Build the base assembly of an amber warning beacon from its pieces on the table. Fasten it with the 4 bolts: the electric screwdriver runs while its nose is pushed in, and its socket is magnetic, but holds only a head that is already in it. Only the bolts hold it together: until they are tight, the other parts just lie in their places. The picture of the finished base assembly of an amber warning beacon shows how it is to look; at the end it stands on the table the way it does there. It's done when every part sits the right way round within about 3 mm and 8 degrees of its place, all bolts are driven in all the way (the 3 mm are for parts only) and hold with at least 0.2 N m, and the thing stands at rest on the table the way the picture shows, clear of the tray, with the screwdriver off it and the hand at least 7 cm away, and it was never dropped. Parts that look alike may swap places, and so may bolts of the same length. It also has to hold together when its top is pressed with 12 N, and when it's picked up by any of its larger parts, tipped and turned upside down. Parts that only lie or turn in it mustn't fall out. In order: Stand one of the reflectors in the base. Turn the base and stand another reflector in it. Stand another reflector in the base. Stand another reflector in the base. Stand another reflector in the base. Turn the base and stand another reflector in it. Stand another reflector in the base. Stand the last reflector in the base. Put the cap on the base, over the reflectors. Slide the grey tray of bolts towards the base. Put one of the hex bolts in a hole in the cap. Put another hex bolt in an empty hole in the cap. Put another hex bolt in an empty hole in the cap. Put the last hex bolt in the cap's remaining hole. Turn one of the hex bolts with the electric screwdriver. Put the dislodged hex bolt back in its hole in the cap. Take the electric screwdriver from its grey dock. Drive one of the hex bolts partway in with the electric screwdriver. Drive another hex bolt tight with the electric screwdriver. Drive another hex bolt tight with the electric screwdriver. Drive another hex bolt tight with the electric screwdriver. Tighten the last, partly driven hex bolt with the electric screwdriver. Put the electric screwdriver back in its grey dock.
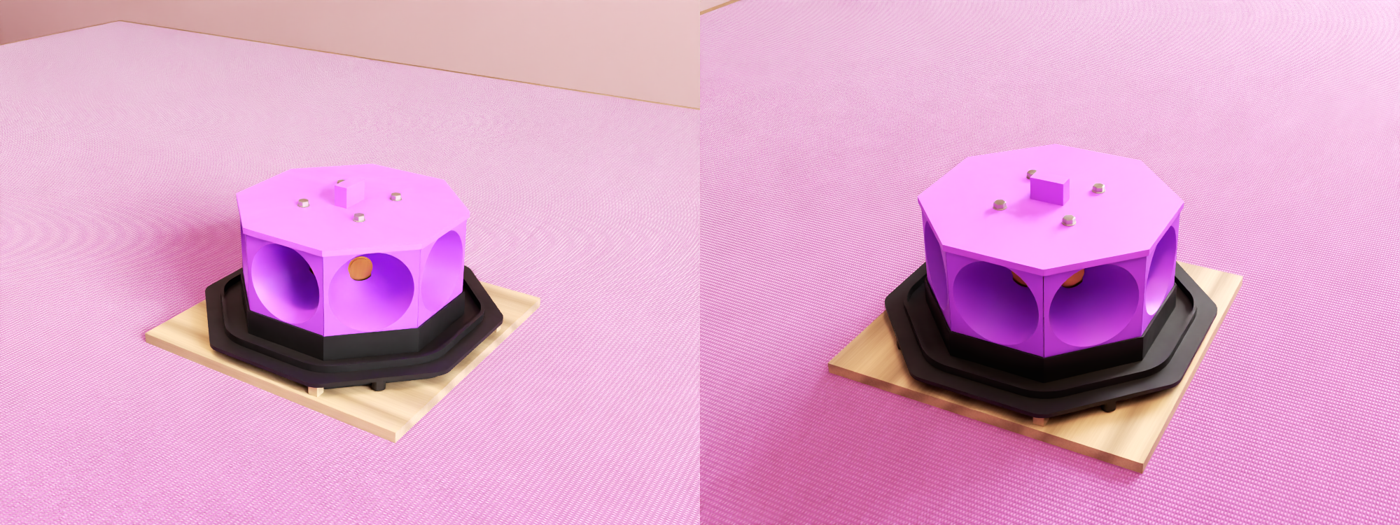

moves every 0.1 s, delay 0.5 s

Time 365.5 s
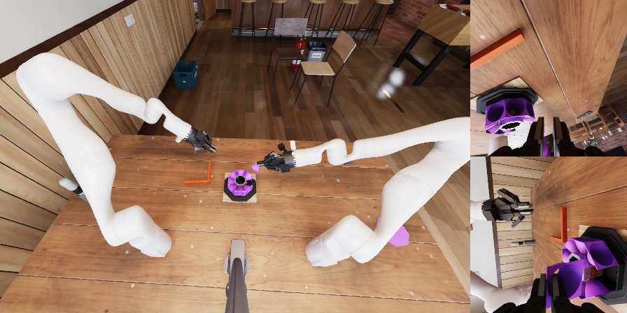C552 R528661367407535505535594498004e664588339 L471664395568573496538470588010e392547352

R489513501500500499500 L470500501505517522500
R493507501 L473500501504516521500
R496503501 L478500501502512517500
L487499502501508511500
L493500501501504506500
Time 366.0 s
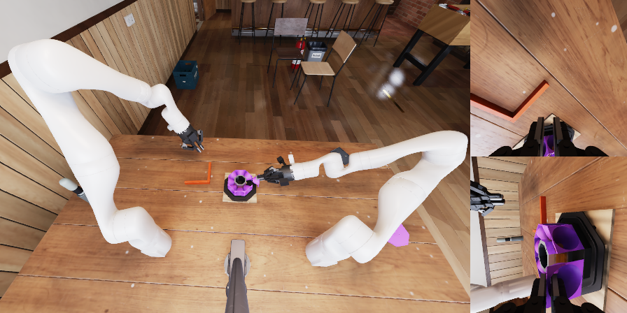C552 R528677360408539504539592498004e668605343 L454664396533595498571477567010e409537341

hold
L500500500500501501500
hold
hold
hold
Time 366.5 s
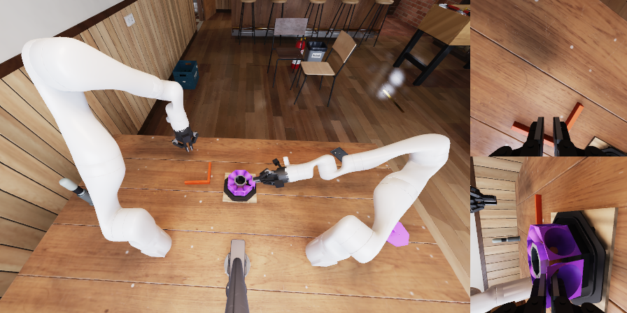C552 R525680360408540504540592498004e667611347 L441663397502600500588498547010e418535339

hold
hold
hold
hold
hold
hold
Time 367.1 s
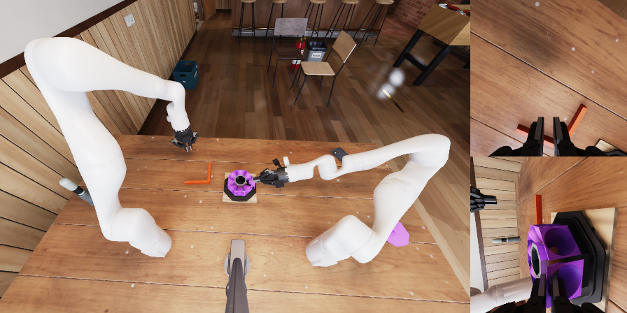C552 R525680360408540504540592498004e667611347 L440663397500600500589500545010e419535339

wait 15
R499501500501499501500
R498502500501498502500
R496502500501498502500
R495502500
R496502500
R498502500
R498501500
hold
R498500500
R498501501
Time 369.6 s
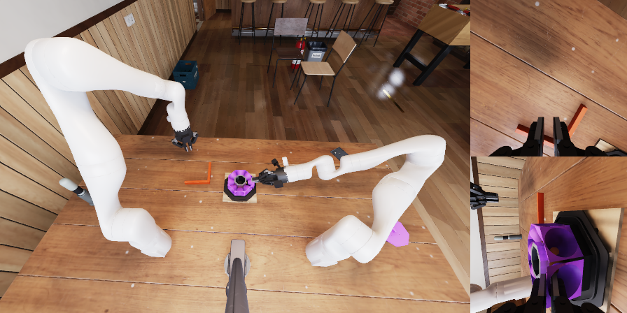C552 R523681360407538503538593500004e666614348 L440663397500600500589500545010e419535339

hold
R499501500
hold
R499501500
R500501500
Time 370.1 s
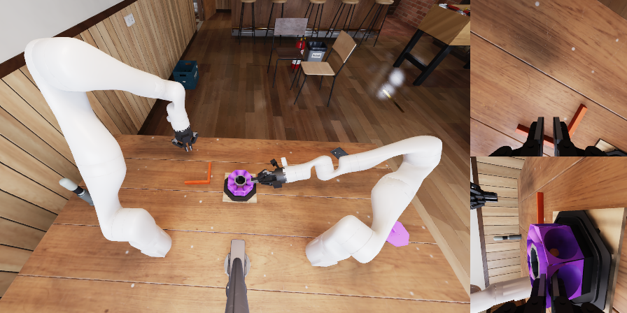C552 R522682360407538503538593500004e666616349 L440663397500600500589500545010e419535339

R500502500
R500501500500500499500
R499501500500500498500
R499501500500500498500
R499501500500500498500
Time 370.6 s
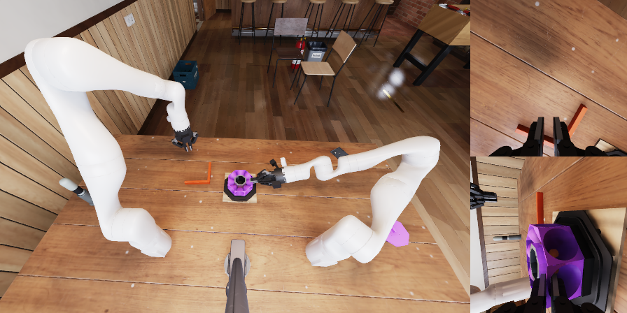C552 R522682360407538503538593500004e666617350 L440663397500600500589500545010e419535339

hold
hold
hold
hold
hold
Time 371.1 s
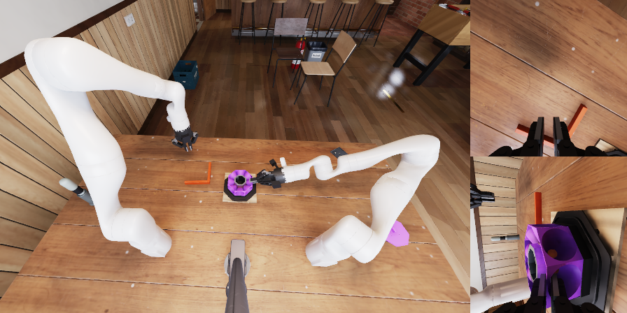C552 R522683360408540503540592500004e665615350 L440663397500600500589500545010e419535339

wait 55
R500501500500500500514
R500501500500500500510
hold
hold
hold
hold
R501499500
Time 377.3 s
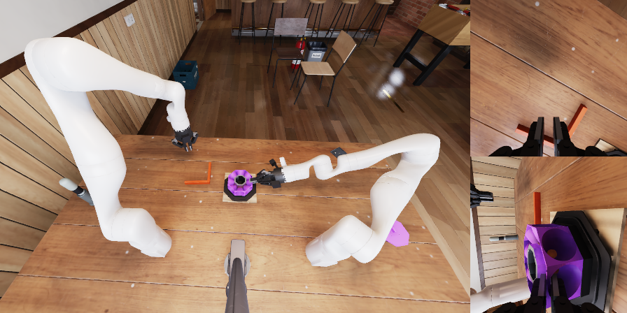C552 R521683360409541503541591500007e664614351 L440663397500600500589500545010e419535339

R504497500
R508496500
R513494499
R518490499500500499500
R517482500499500495500
R512473500499500490503
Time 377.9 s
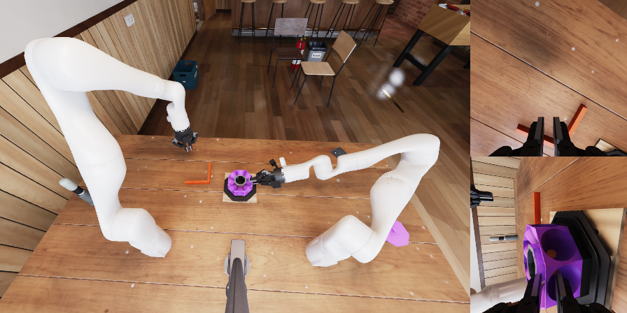C552 R521683360409540503540591500016e664614351 L440663397500600500589500545010e419535339

R504470500499500487500
R498471500500500486500e446407484
R494473500499500487494
R494474500499500486493
R494477500499500486500
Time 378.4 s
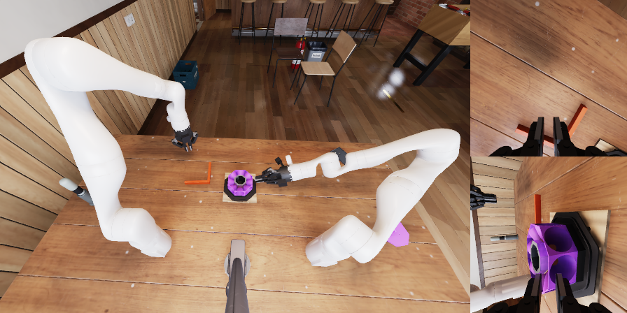C552 R529678360410543503543590499016e665600345 L440663397500600500589500545010e419535339

R494478500500500485500
R494484500500501485500e425453460
R494497501500501485500
R494509501499500485500
R496513501499500488500
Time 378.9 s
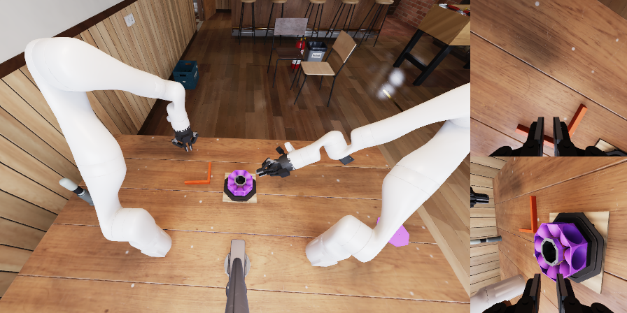C552 R529663360423564503564577497012e636553334 L440663397500600500589500545010e419535339

R497512501500500491500
R499509500
R499503500501500498500
hold
hold
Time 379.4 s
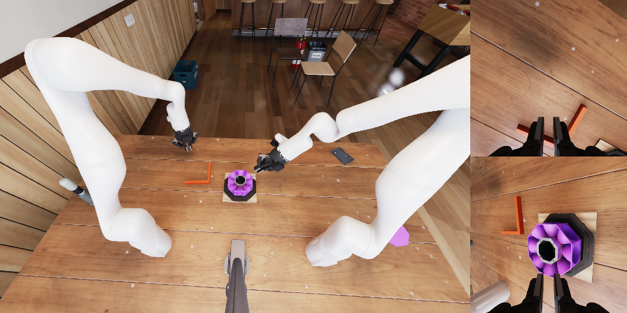C552 R525659360443582502582557496012e602532319 L440663397500600500589500545010e419535339

hold
hold
hold
hold
hold
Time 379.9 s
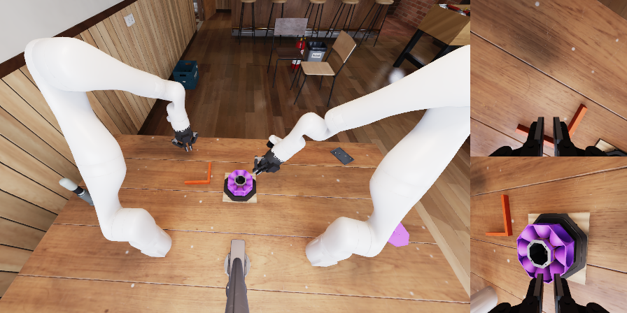C552 R524662360449586503586551496012e596532320 L440663397500600500589500545010e419535339

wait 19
R502500500
R507499500
R515497498499501500504
R527495496498503499500
R536497494497505498500
R543501491495510498500
R545504487492514497505
R546506485491516496500
R546507484490517495504
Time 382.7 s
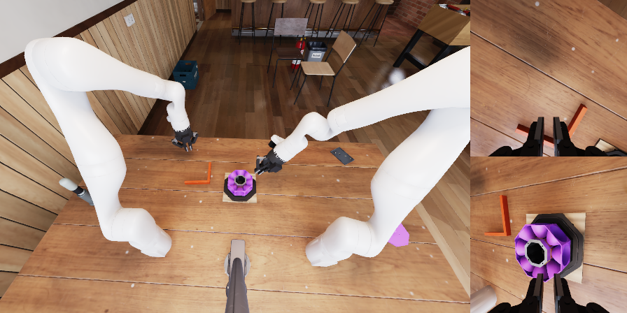C552 R528661360450586502586551495012e598531318 L440663397500600500589500545010e419535339

R547507484490518495500
R547507483491518495500
R547507483491518494500
R546508482491519494500
R547507483492519494500
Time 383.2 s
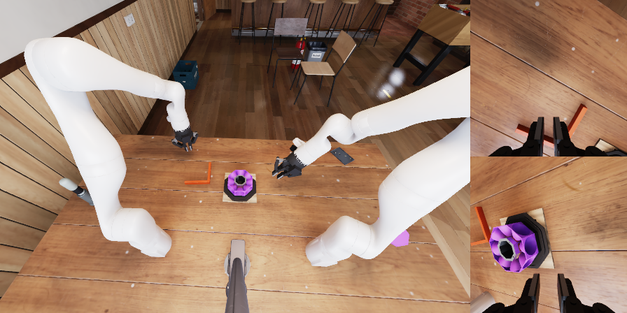C552 R549662355454589503585545474020e599528306 L440663397500600500589500545010e419535339

R547507483493519495505
R548507483493519495500
R547508483493519494500
R547507484493519494500
R547507483493519494497
